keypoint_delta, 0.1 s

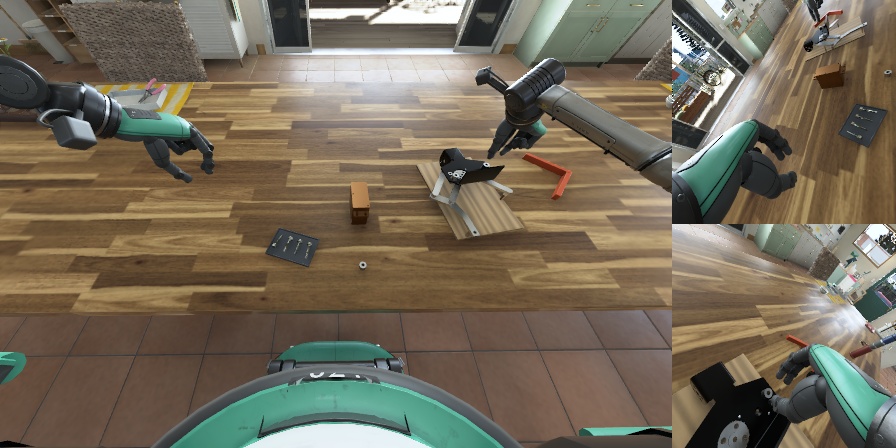R 424 390 481, 0 100 1, 85 -1 52, 23, tips 14 28 124, 23 66 125, 6 66 125, -10 40 66, -22 39 59. L -275 315 327, 0 100 0, -70 0 -72, 23, tips 15 -28 125, 23 -66 126, 7 -66 126, -10 -41 65, -22 -39 59. Base. Head -1 49. Camera 506, 0 84 54, 100 0 0

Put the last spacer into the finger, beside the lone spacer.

R500489501496501495504501499t500500500i500499500m500500500r500500500l500500500 L500500500497500497503500503t500500500m500500500r500500500l500500500
